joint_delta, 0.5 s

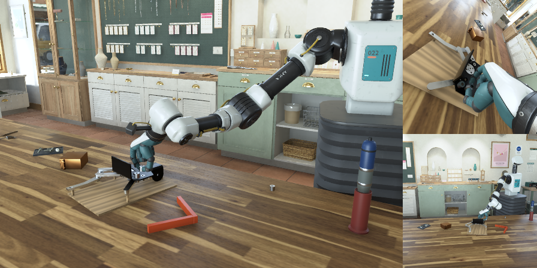R joints 31 42 59 -1 -98 94, 391 -672 70, -1 0 -100, -48 -88 1, 4, tips 18 32 106, 18 59 108, 7 44 64, -10 42 57, -21 41 52. Torso joints 308. Base. Camera 1310 -188 474, -92 -29 -27, -30 95 0

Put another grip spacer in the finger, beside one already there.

R498491481494521507496t500502498i501495497m500500500r500500500l500500500 B500500500
